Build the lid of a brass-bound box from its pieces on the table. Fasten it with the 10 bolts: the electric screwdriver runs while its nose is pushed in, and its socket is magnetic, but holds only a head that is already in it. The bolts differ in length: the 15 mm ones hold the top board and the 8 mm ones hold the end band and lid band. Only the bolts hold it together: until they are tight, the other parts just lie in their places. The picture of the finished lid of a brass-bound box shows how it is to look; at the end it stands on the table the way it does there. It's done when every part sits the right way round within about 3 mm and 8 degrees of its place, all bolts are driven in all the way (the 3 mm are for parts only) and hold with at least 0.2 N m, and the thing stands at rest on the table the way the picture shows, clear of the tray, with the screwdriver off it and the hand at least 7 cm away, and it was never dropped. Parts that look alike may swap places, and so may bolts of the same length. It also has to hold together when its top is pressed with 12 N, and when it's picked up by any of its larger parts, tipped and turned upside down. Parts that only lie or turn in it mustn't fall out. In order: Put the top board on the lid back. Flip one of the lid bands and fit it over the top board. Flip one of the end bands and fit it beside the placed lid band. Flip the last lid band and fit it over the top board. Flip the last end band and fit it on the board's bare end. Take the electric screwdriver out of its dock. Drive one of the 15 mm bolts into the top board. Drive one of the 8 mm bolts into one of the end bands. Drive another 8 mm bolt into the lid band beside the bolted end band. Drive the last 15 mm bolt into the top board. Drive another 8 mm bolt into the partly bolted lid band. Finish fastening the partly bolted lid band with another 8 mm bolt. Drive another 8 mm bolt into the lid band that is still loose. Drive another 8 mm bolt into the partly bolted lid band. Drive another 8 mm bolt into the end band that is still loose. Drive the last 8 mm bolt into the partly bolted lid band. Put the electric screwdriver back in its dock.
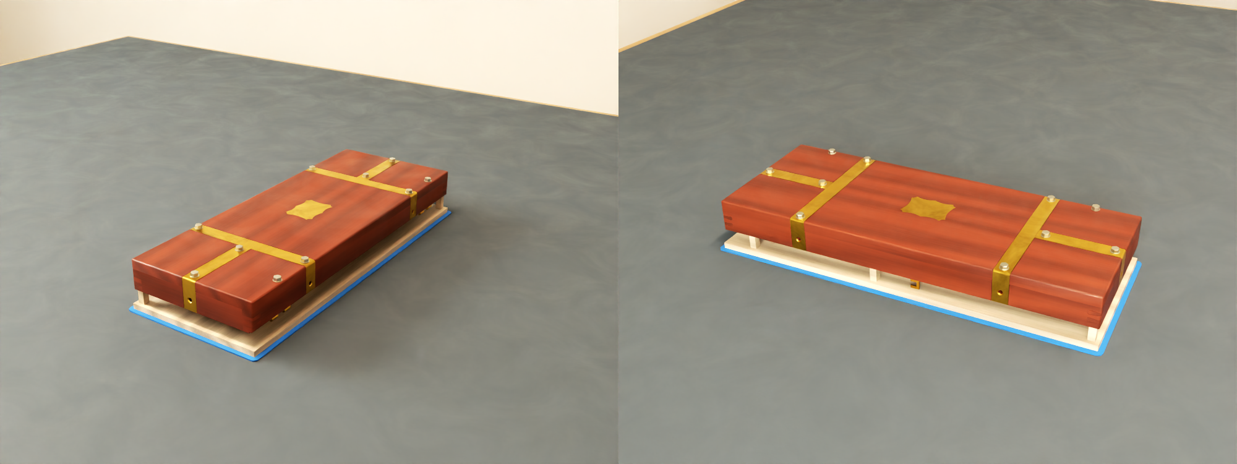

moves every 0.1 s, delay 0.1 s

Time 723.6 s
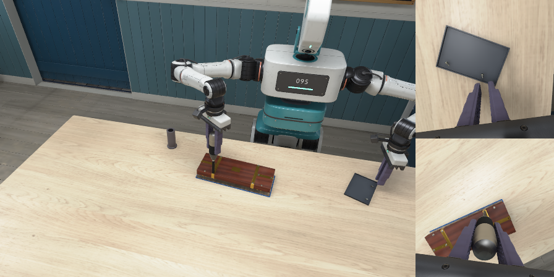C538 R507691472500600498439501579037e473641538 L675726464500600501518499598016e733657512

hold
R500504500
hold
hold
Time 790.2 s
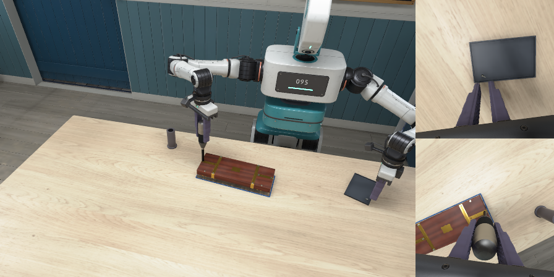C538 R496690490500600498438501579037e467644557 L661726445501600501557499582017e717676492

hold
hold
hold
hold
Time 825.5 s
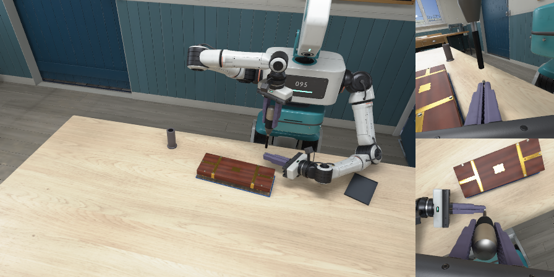C538 R564679499501600499432501573037e491620522 L564722499430525567570501572001e674716494

L500487500
L500490500
L500492500
R500499500500499500500 L500495500
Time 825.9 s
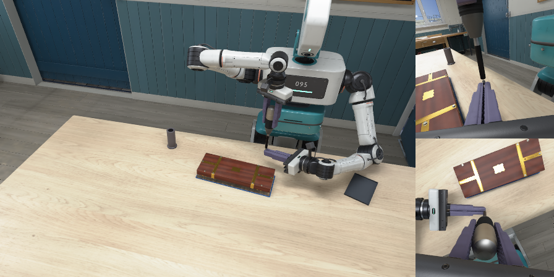C538 R564679499501600499432501573037e491620522 L564716499430525567570501572001e674715493

R500499500500496500500 L500497500
R500499500500492500500 L500498500
R500499500500489500500
R500500500500488500500
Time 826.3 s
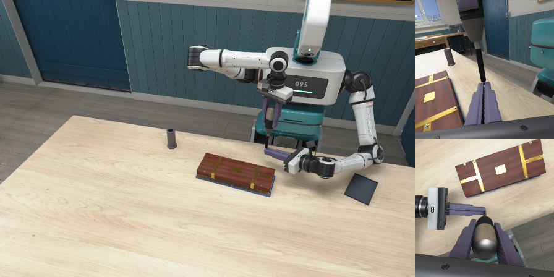C538 R564678499501600499427501569037e491620522 L564715499430525567570501572001e674714492

R500500500500487500500
R500500500500487500500
R501500500500487500500
R501499500500488500500
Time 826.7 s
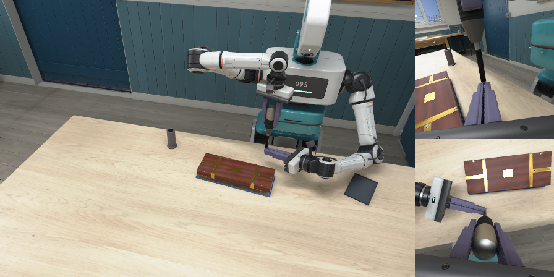C538 R564679499501600499416501554037e491622521 L564715499430525567570501572001e674714492

R500499500500494500500
R500499500500502500500
R500500501500508500500
R500500501500511500500
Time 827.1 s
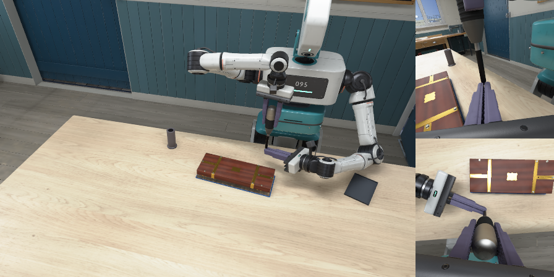C538 R564679499501600499411501546037e491623520 L564715499430525567570501572001e674714492

R500499500500512500500
R500499500500511500500
R500499500500503500500
R500499500500496500500
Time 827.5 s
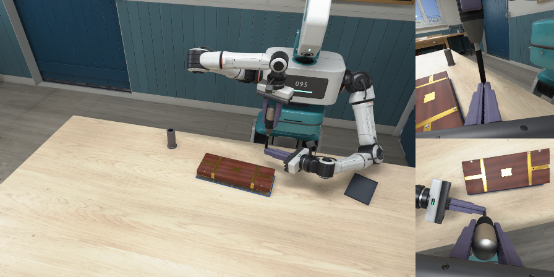C538 R564679499501600499420501560037e491622521 L564715499430525567570501572001e674714492

R500499500500495500500
hold
hold
hold
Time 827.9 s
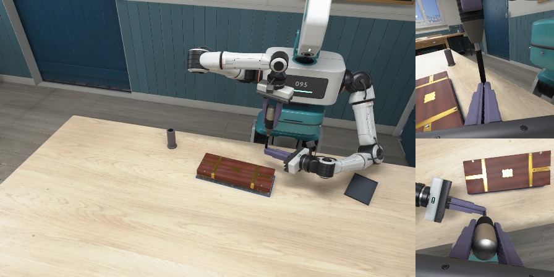C538 R564679499501600499417501556037e491622521 L564715499430525567570501572001e674714492

Re500525485 Le507491492
hold
hold
hold
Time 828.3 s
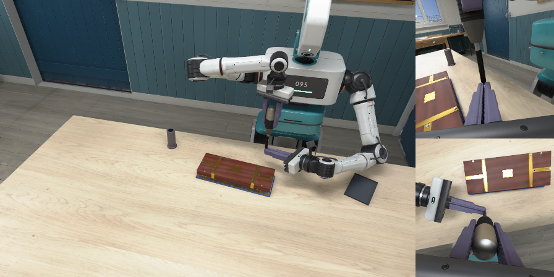C538 R564679499501600499417501556037e491628517 L564715499430525567570501572001e676712490

hold
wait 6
L500500500500500500515
L500500500500500500508
hold
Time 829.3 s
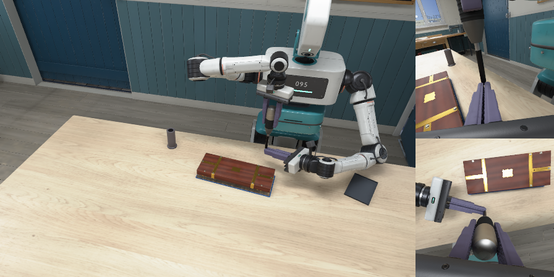C538 R564679499501600499417501556037e491628517 L564715499430525567570501572001e676712490

hold
hold
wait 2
R500497500 L502500499
R500495500 L504499497
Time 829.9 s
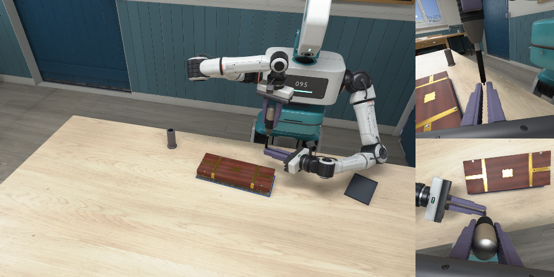C538 R564679499501600499417501556037e491628517 L564715499430525567570501572009e675712490

R498492500500501500500 L507497495
R494490499 L511495492
R485486497500502500500 L517491490
R476484494500504500500e486494520 L524487489
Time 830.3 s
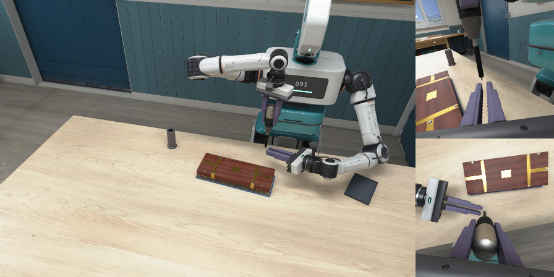C538 R562676499501600499418501557037e491627518 L567713497430524567570501572009e678711490

R465486492500506500500e481494527 L531482489
R457489491500507500500 L536479489
R451493489500507500500e478502533 L541479489
R449497489500508501500 L544480490
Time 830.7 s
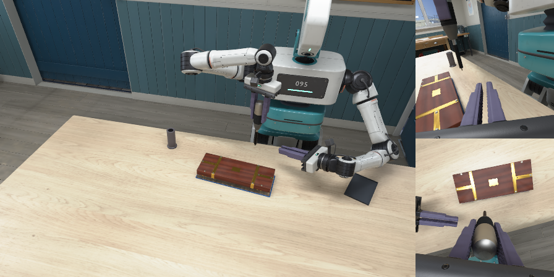C538 R548670495501600499423502563037e483627528 L580706492430525567569501572009e687707490

R449502489499508501500 L546482490
R450509488500508501500 L547485490
R452514489500508501500 L548489489
R457516490500507501500 L549494489
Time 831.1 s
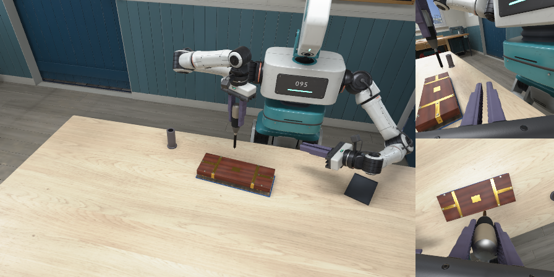C538 R526672490501600499431502572037e475632540 L600698487430525567569501572009e701701492

R465515492500506501500 L548499489
R473513493500504501500 L545502489
R483509496499503501500 L538505491
R492505498 L530506494
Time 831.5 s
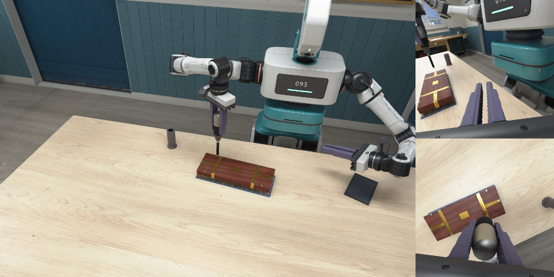C538 R510679486500600499437501578037e471638546 L621697482430525567569501572009e711695498

R497502499e500498503 L520505497
L512503498
L505502499
hold
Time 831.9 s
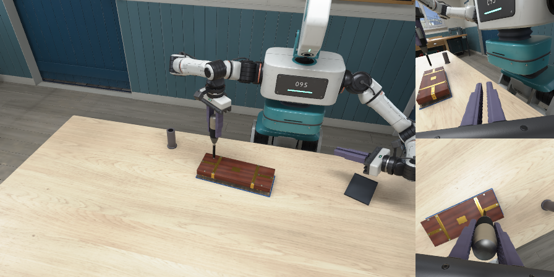C538 R507681486500600498438501579037e471639548 L630699480430524567569501572009e715694500

hold
L500500500
hold
hold
hold
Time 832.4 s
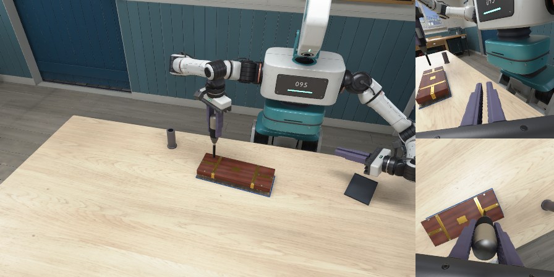C538 R507681486500600498438501579037e471638548 L630699480430524567570501572009e715694500

hold
hold
hold
hold
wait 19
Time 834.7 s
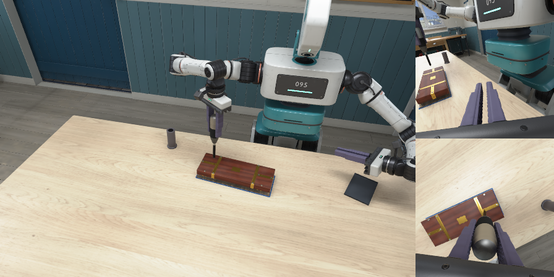C538 R507681486500600498438501579037e471638548 L630699480430524567570501572009e715694500

hold
hold
hold
hold
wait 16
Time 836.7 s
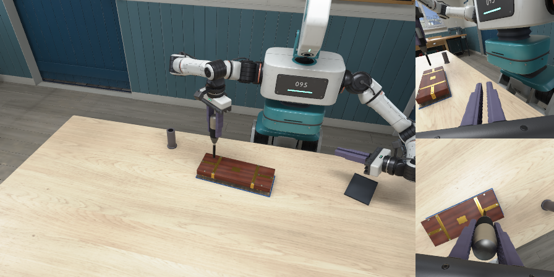C538 R507681486500600498438501579037e471638548 L630699480430524567570501572009e715694500

hold
hold
hold
hold
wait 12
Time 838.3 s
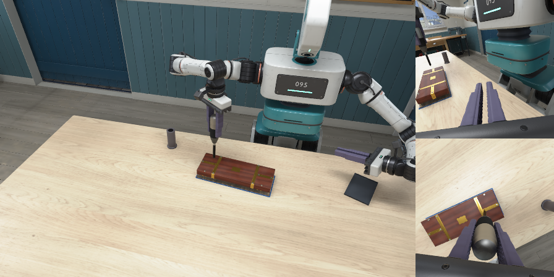C538 R507681486500600498438501579037e471638548 L630699480430524567570501572009e715694500

hold
R501502500
R501506501
R501511501
R501514500
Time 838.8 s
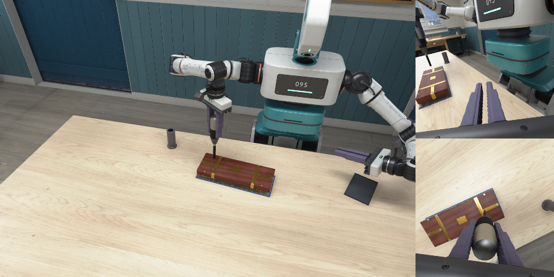C538 R508682486500600498438501579037e470639548 L630699480430524567570501572009e715694500

R501513500
R501510501
R501506501
R500503500
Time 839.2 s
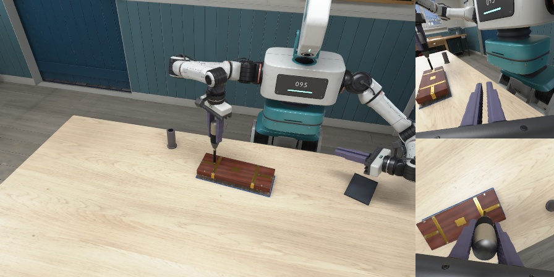C538 R508688486500600498438501579037e470641549 L630699480430524567570501572009e715694500

R500502500
hold
hold
hold
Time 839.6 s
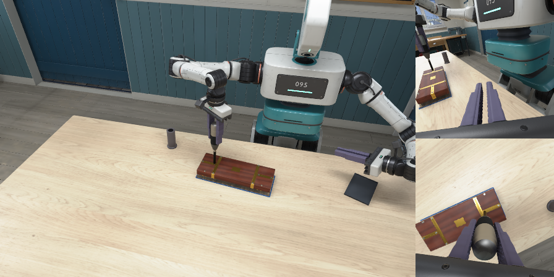C538 R508689486500600498438501579037e470642549 L630699480430524567570501572009e715694500

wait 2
Re499516494
hold
R500500500
hold
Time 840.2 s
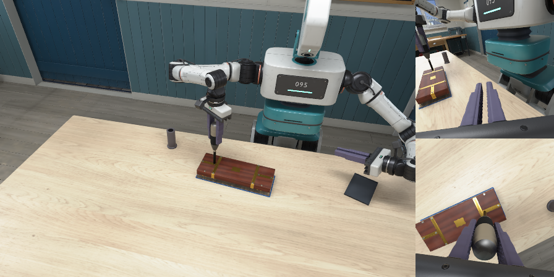C538 R508690486500600498438501579037e469646547 L630699480430524567570501572009e715694500

R500500499
R500501500
R500503500
R500504500
R500505500
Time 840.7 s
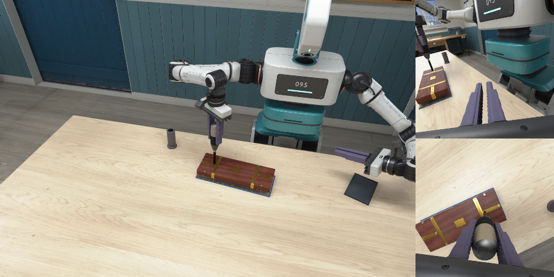C538 R508690486500600498438501579037e469646547 L630699480430524567570501572009e715694500

R500505500
hold
R500504500
hold
